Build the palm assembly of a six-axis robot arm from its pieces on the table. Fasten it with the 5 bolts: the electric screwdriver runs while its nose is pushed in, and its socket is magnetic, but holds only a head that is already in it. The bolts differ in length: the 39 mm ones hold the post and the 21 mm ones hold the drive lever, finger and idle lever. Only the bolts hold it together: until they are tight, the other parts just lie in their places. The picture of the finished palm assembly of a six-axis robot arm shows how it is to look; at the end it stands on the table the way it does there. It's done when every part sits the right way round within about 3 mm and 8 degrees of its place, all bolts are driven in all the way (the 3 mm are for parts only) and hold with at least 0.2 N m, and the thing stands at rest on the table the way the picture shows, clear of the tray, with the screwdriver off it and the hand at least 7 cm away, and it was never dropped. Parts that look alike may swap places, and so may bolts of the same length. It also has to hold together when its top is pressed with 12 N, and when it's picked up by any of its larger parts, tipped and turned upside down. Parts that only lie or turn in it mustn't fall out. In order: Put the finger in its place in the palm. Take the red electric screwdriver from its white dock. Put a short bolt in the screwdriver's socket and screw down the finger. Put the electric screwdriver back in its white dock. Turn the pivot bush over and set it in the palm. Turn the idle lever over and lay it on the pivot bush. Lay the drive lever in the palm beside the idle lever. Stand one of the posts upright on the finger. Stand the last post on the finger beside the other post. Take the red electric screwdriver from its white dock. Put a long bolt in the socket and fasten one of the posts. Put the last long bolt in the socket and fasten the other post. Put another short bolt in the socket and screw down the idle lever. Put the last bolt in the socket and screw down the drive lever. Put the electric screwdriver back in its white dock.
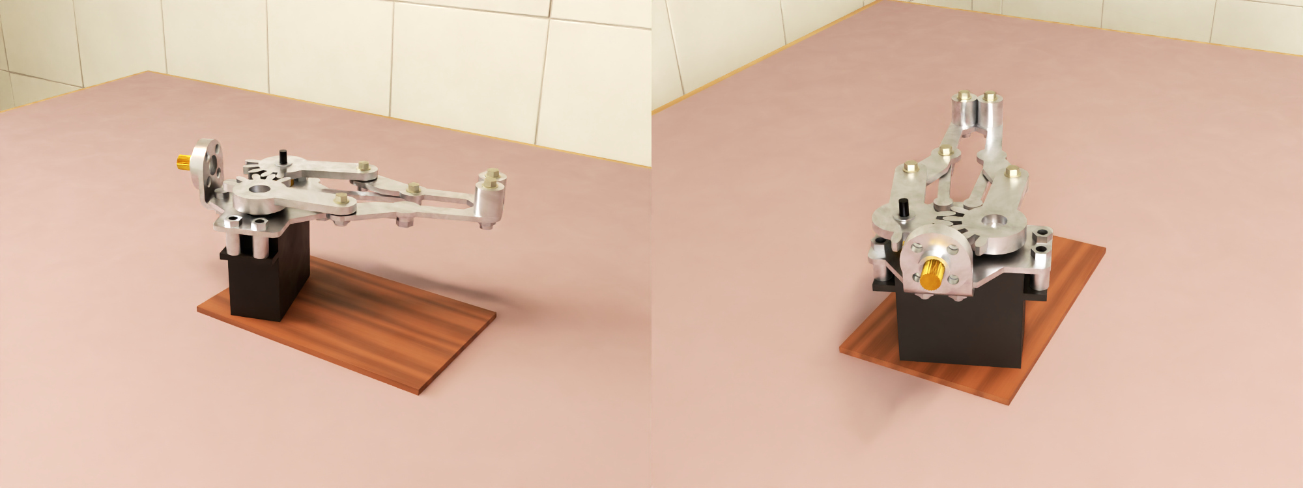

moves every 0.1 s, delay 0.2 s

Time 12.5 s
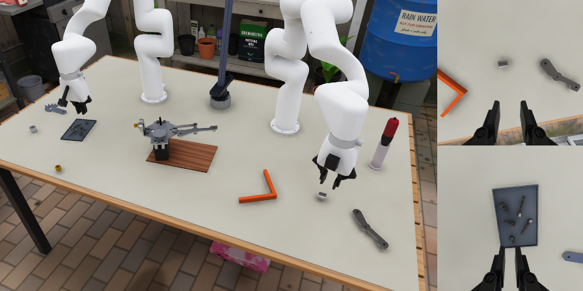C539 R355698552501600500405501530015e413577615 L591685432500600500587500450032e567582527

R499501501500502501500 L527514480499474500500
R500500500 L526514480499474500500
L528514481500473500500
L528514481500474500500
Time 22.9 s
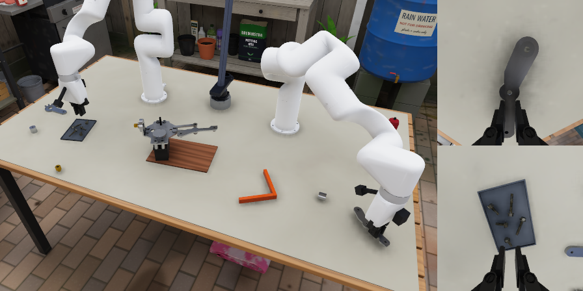C539 R354699553500600500407500536015e413577614 L623708409501600498587500550014e567609493

L499495500
hold
hold
hold
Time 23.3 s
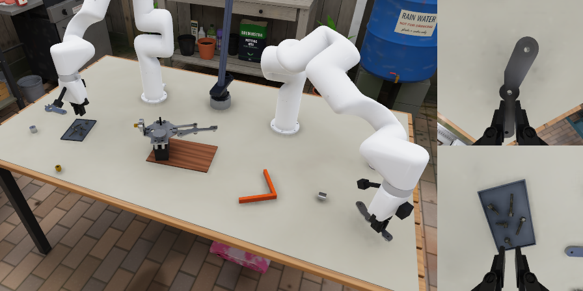C539 R354699553500600500407500536015e413577614 L623704409501600499587500549014e566608493

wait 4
Le505497502
Le515491505
L501500501e522487508
Le524488508
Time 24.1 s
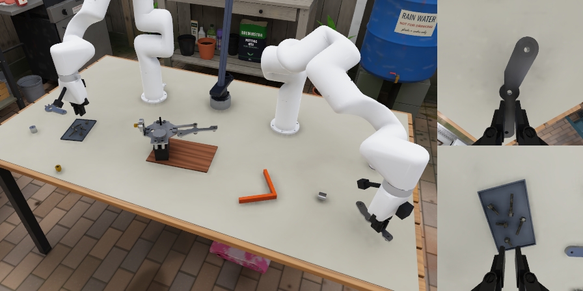C539 R354699553500600500407500536015e413577614 L623704409501600499587500549014e569606494

Le523490508
L499498499e522492508
hold
hold
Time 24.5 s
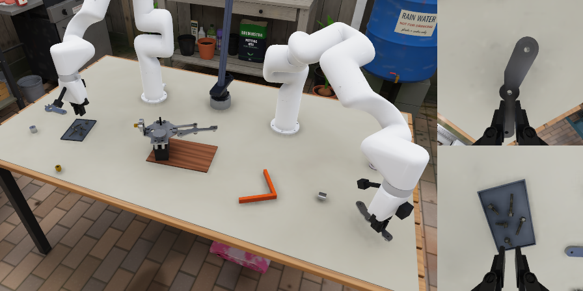C539 R354699553500600500407500536015e413577614 L623704409501600499587500549014e579602498

hold
hold
hold
hold
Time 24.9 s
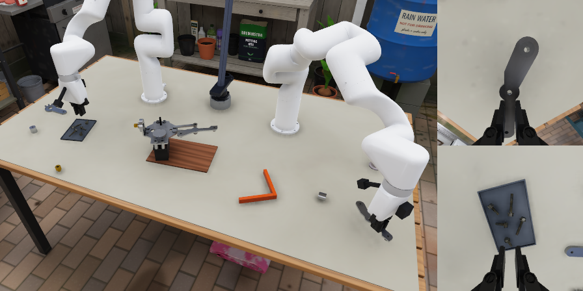C539 R354699553500600500407500536015e413577614 L623704409501600499587500549014e580601498

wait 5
L497494502500498500500
L492484505500497500500
L487471508500495500500
L483462513501492500500
L480457516501491500500
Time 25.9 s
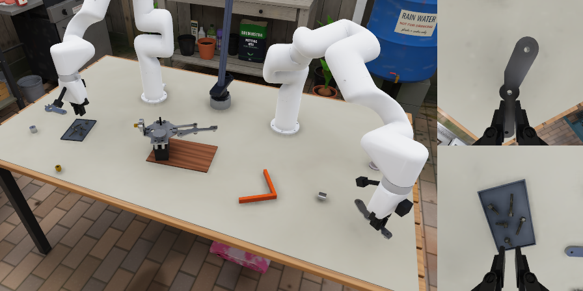C539 R354699553500600500407500536015e413577614 L621699410501600498585500552014e578597502

L479455516501491500500
L479457517501491500500
L479457518501492500500
L475466521501492500500
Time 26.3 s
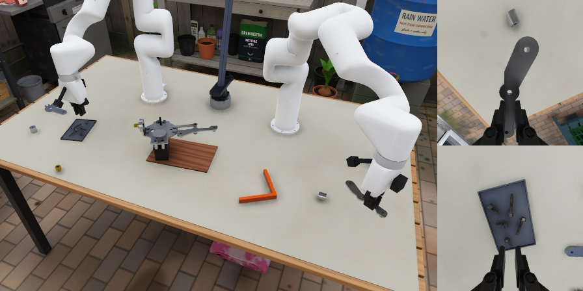C539 R354699553500600500407500536015e413577614 L612681417501600498577500563014e575587516

L468478526501491501500
L464489529501491500500
L466494530501491500500
L465498532501492500500
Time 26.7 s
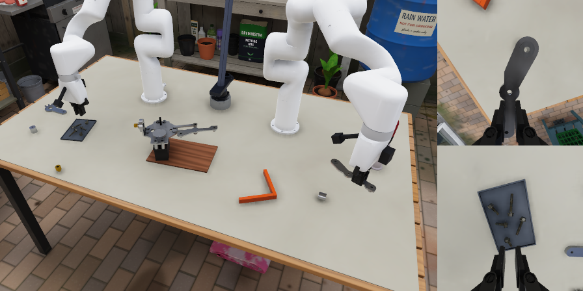C539 R354699553500600500407500536015e413577614 L600668427500600498568501573014e575580531

L463499532501492500500
L461500532500492501500
L461500532500491501500
L461500533501491500500
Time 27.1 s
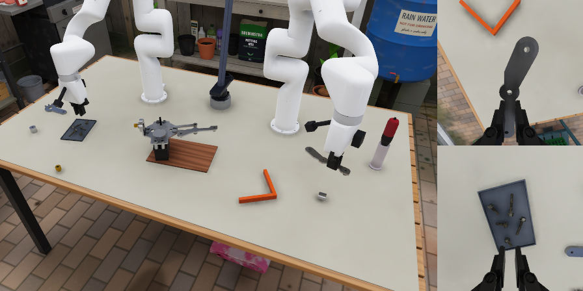C539 R354699553500600500407500536015e413577614 L584667441501600499558500581014e579577546

L459499534501492500500
L459499534501491500500
L459498533500491500500
L458500534501491500500
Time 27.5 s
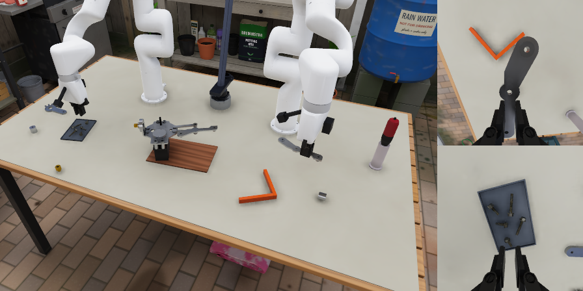C539 R354699553500600500407500536015e413577614 L567667455501600499547501588014e583578559

L460501532501491501500
L461502531501492501500
L462500529500492501500
L461500531500492500500
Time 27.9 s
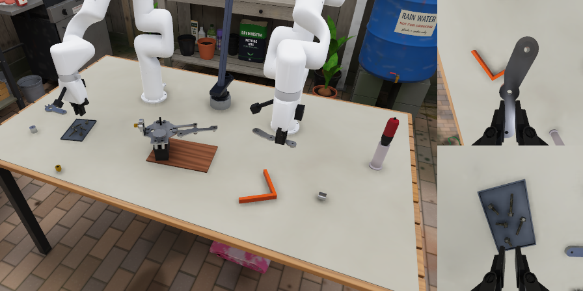C539 R354699553500600500407500536015e413577614 L549667470501600500534500594014e586579567

L459501533501491500500
L461502533501492501500
L461500533500492501500
L461499531500491501500
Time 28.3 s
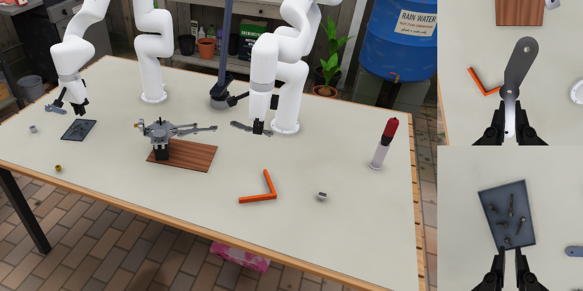C539 R354699553500600500407500536015e413577614 L531667483501600500521500598014e587580572

L459500531501491500500
L458501531501491500500
L460502531500492500500
L462506530500492501500
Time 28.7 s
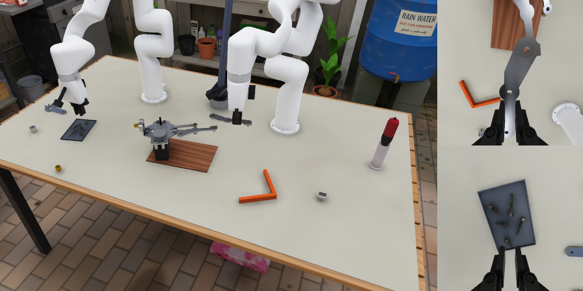C539 R354699553500600500407500536015e413577614 L514668497501600500508500600014e585580572

L465514529500491501500
L467519527501492501500
L469520523500493501500
L475520517500494501500
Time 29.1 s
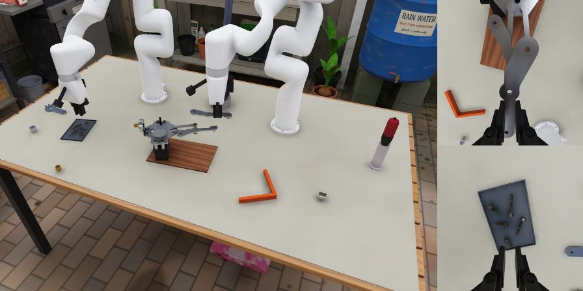C539 R354699553500600500407500536015e413577614 L498672510501600500495500600014e580578568

L484520510
L493517504500499501500
L499511501
L500505500
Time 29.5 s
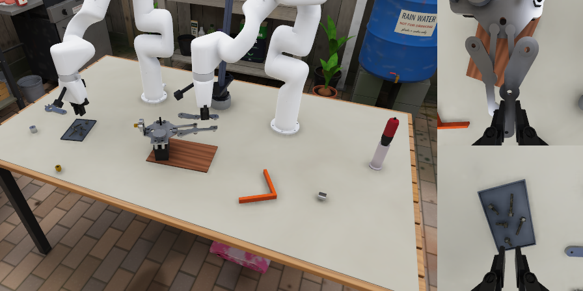C539 R354699553500600500407500536015e413577614 L488681517501600500488500599014e575577562

hold
hold
hold
hold
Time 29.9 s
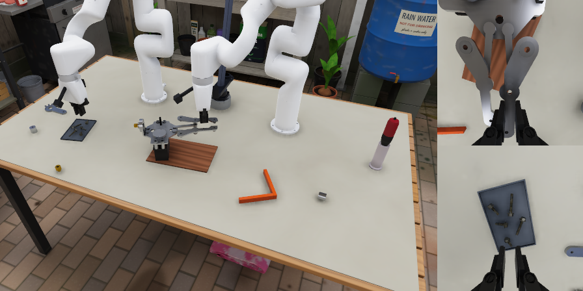C539 R354699553500600500407500536015e413577614 L488683517500600500488500599014e574577562

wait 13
L499501500
L499503500
L499504500
L499505500500499500500
L499505500
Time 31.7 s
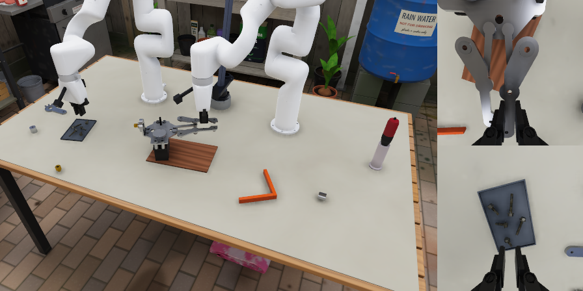C539 R354699553500600500407500536015e413577614 L488683517500600500488500599014e574577561

L499505500501500499500
L499504500
L500503500
L500503500
